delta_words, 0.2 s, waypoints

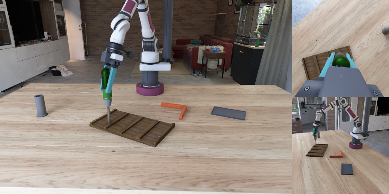R -156 241 761, -26 94 -21, -63 0 77, 35. Camera 410, 0 34 94, 100 0 0

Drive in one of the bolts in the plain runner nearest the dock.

R up 2 tipaway 0 close 10
